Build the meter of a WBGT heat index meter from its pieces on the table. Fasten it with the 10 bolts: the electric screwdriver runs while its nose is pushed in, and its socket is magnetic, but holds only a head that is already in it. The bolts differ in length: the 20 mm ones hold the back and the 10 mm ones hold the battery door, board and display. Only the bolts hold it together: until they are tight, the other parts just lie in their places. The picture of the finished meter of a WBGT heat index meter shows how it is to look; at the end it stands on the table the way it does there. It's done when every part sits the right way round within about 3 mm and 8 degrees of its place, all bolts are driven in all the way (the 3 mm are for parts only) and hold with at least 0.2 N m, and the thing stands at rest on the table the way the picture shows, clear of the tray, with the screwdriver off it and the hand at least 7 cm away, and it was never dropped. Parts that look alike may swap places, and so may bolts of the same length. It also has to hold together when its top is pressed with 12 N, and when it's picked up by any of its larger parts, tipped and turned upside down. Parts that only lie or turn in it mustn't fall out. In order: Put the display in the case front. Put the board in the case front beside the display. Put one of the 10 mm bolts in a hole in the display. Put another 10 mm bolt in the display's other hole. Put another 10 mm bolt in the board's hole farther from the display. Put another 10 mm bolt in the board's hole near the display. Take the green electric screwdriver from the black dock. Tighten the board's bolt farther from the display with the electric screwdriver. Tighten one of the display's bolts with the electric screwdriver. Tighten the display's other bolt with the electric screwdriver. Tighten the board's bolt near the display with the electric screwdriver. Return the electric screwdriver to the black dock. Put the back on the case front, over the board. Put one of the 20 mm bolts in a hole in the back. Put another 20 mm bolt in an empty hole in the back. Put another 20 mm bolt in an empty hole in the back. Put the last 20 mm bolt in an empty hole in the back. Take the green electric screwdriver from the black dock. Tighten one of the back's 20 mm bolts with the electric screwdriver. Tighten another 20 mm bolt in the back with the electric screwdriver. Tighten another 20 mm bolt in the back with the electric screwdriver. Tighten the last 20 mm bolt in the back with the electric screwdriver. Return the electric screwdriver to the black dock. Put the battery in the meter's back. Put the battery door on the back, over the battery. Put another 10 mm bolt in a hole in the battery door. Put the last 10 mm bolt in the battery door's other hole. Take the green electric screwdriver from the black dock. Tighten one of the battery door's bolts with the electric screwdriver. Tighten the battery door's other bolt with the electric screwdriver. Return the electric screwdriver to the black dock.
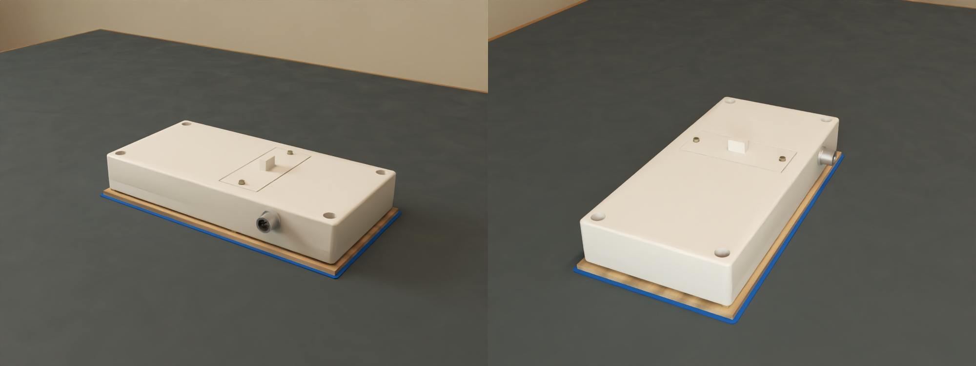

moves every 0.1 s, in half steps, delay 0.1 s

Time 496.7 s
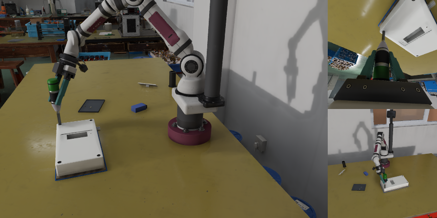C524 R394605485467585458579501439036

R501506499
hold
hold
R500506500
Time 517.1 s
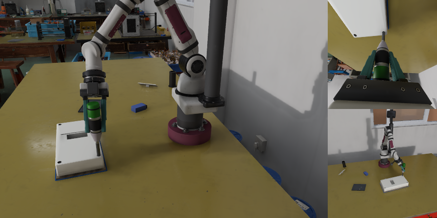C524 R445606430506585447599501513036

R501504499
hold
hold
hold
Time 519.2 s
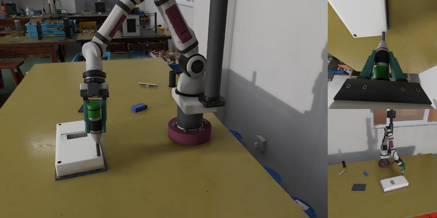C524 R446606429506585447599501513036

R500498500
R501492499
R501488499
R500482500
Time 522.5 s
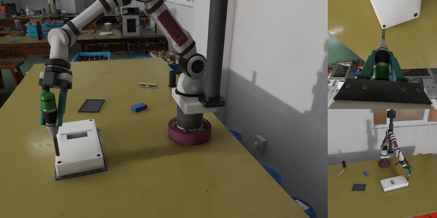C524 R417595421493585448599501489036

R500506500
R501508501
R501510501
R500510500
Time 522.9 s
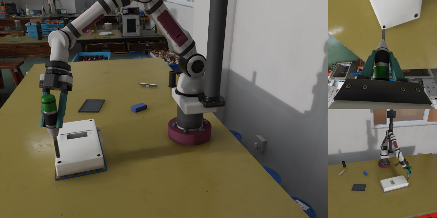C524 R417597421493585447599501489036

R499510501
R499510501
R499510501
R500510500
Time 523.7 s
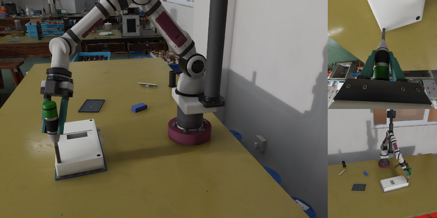C524 R417601420493585447599501489036

hold
R500500503
R499500504
R497502503
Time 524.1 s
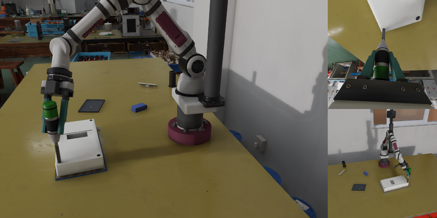C524 R417601421493585447599501489036

R496500499
hold
R497498497
R500498497
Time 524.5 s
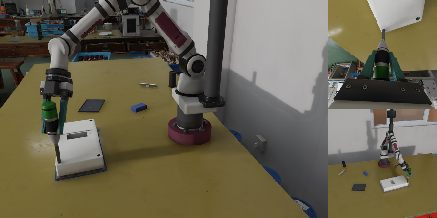C524 R416602421494585448599501489036

R501498496
R503498497
R503498500
hold
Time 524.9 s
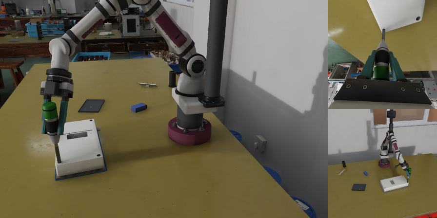C524 R417602420493585448599502489036

R500498503
R500498503
R499498504
R497500503
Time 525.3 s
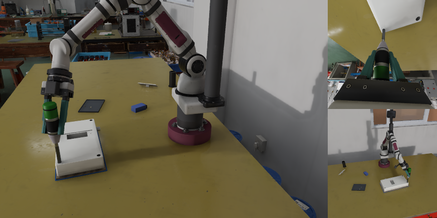C524 R417602421493585447599501489036

R497502500
R499504499
R500508497
R501510499500500500500
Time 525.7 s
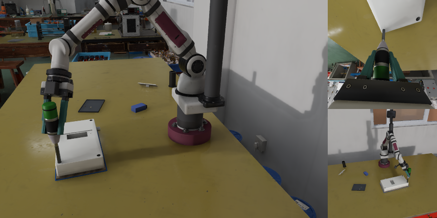C524 R417602421493585448599501489036

R500510500
hold
R500504500
R500504500
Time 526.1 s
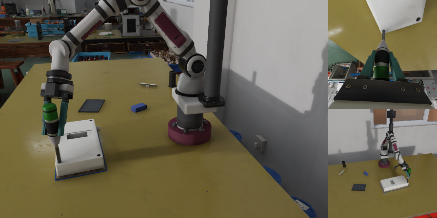C524 R417603421494585447599500489036

hold
hold
hold
hold
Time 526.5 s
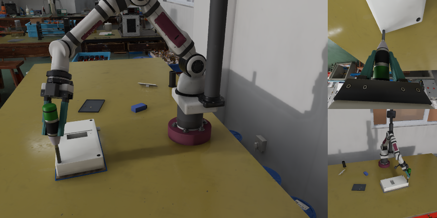C524 R417603421494585447599501489036

R500506500
R500508500
R500506500
R500506500
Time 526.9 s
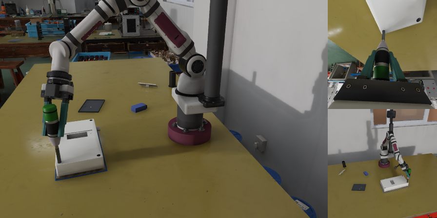C524 R417604421494585447599501489036

hold
hold
hold
hold
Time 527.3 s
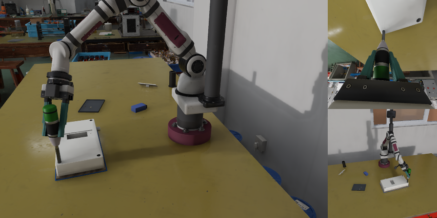C524 R417604421494585447599501489036

R500506500
hold
hold
hold
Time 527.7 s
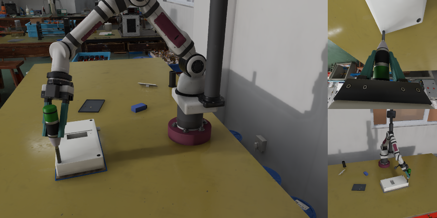C524 R417604421494585447599501489036

hold
hold
hold
hold
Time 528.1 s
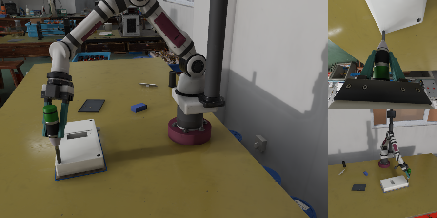C524 R417604421494585447599501489036

hold
R499506499
hold
hold
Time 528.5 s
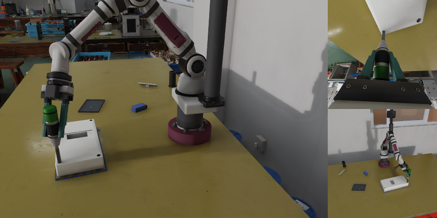C524 R417605421494585447599500489036

hold
R500504500
hold
R501504499
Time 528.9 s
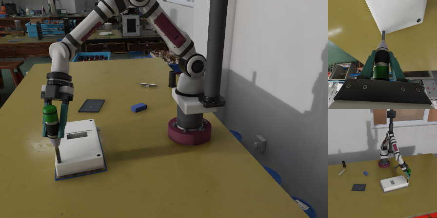C524 R417605421494585447599500489036

hold
hold
R500504500
hold
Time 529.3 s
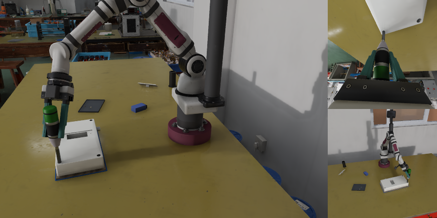C524 R417605421494585448599501489036

hold
R500504500
hold
hold
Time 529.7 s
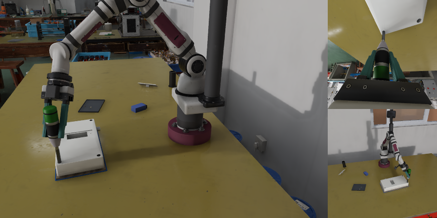C524 R417605421494585447599501489036

R500504500
hold
hold
hold
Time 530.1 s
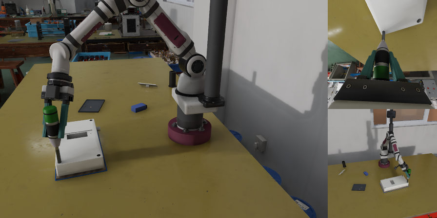C524 R417605421494585447599501489036

hold
R500504500
hold
hold
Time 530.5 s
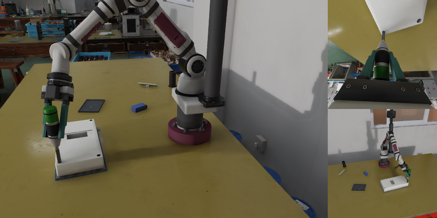C524 R417605421494585447599501489036

R501506499
hold
hold
hold
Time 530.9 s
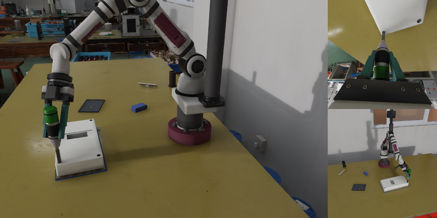C524 R417605421493585447599501489036

hold
R500504500
hold
hold
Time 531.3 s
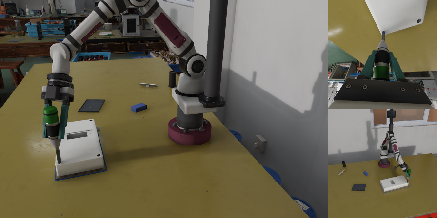C524 R417605421494585447599501489036

hold
hold
hold
R500506500
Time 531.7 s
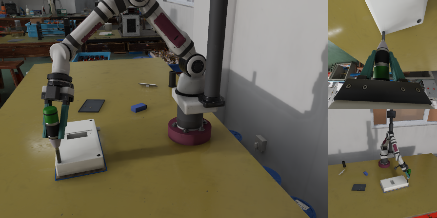C524 R417605421494585447599501489036

hold
hold
R501504499
hold
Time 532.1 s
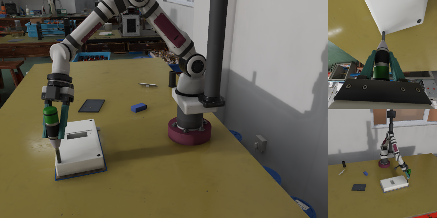C524 R417605421494585447599501489036

hold
hold
R500504500500502500500
hold
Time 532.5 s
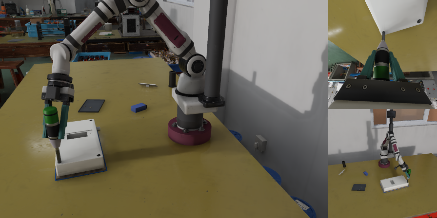C524 R417605421493585448599501489036

R499506499
hold
R500506500
hold
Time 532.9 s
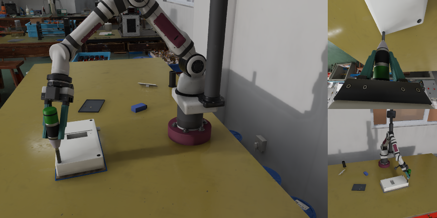C524 R417606421494585448599500489036

hold
hold
hold
hold
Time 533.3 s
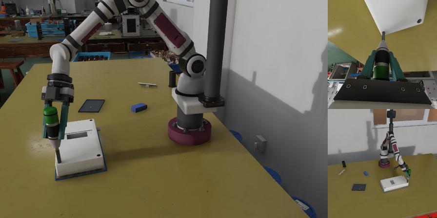C524 R417606421494585447599501489036

R501506499
hold
hold
hold
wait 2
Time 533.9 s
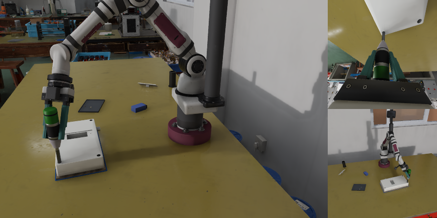C524 R417606421493585448599501489036

hold
hold
hold
hold
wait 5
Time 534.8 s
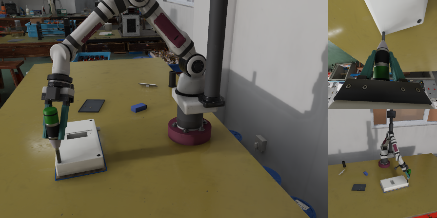C524 R417606421493585448599501489036

hold
hold
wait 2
R500502500
R500498500
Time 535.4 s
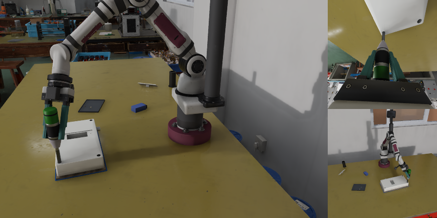C524 R417606421493585448599501489036

R500494500
R500488500
R500476500
R500462500
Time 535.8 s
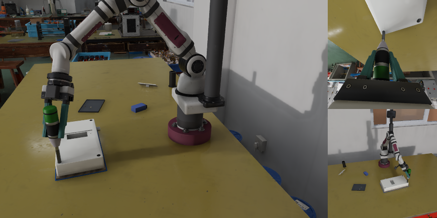C524 R417604421493585448599501489036

R501454499
R501452499
R501466511500502500500
R501486531500506500500
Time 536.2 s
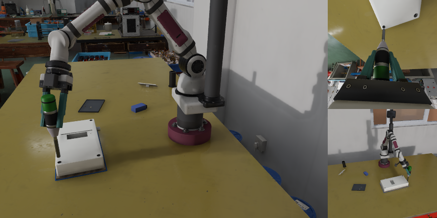C524 R417595421493585448599501488036

R504496561500510500500
R505498586500516500500
R506500606500518500500
R505500613501520499500
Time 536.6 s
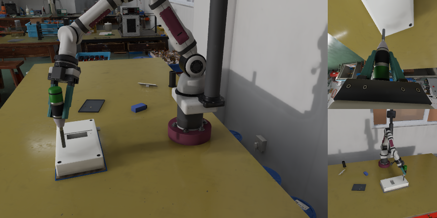C524 R418594435488584448598501480036

R508500616501520499500
R510502614501520499500
R511502613503520500500
R508502613503520500500
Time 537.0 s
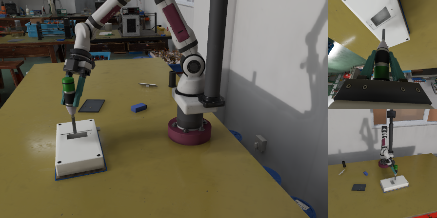C524 R419595459481584449594501466036

R508500613503520500500
R509500611501520499500
R512500606501520499500
R511500591501516499500
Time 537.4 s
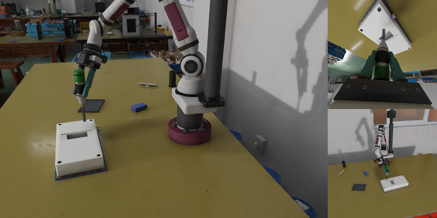C524 R421595482474584453588501453036

R507500563503510500500
R502500537503506500500
hold
R500498506
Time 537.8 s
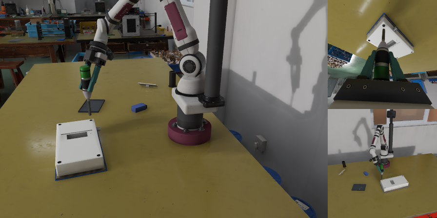C524 R422595494471585456585501447036

hold
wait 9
R500500500
R500502500
R500504500
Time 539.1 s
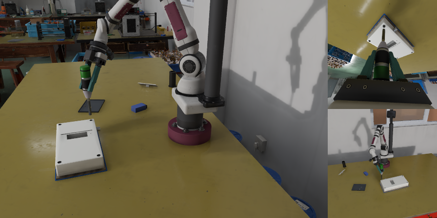C524 R422595494471585456585501447036

R500506500
R500510500
R501512501
R501512501
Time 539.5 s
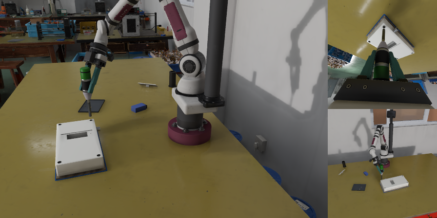C524 R422597494471585456585501447036

R500510503
R499510501
R500510500
R501508499
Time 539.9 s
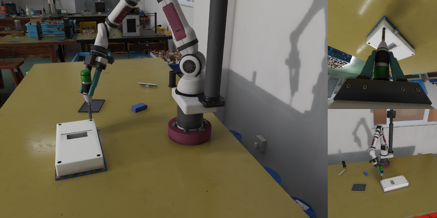C524 R422600494471585456585501447036

R501508499
R501504499
R503502500
hold
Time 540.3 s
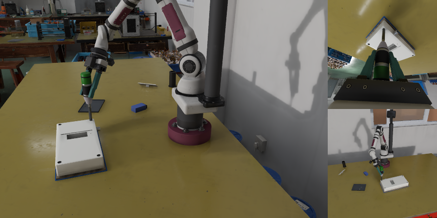C524 R422601494471585456585501447036

R500502503500500497500
hold
R497500503
R497500500
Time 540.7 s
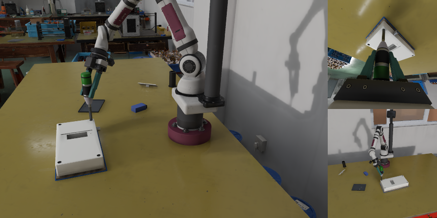C524 R422602494471585455585500447036

R496500499
R497498497
R500498497
R501498496
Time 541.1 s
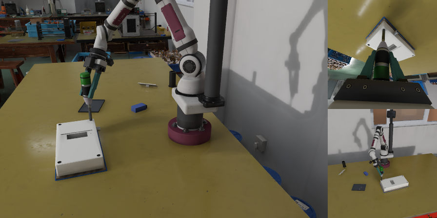C524 R422602494472585456585500447036

R503498497
R504498498
hold
R503500503
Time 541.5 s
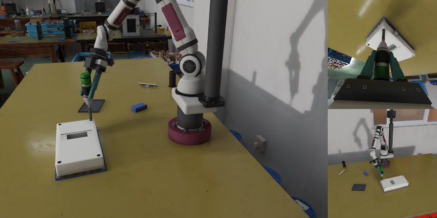C524 R422602494471585456585501447036

R502500504
R500498506
hold
R499500501
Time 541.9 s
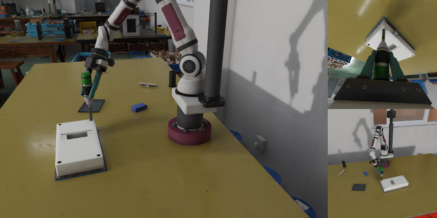C524 R422602494471585455585501447036

R499502499
R500506497
R501510499
R500510500
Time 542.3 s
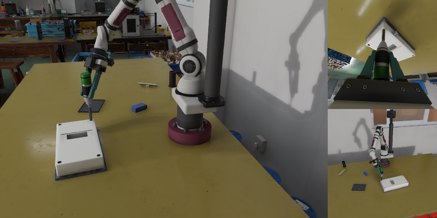C524 R422602494472585456584500446036

R500508500
hold
hold
hold
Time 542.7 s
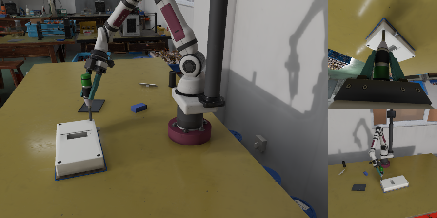C524 R422603494471585456584500446036

hold
hold
hold
hold
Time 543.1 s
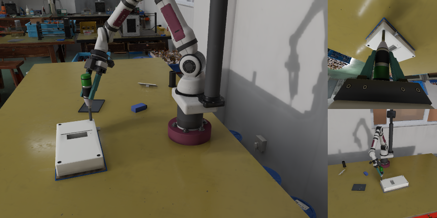C524 R422603494471585456585500447036

R501506499
hold
R501506499
R499506499500500500500
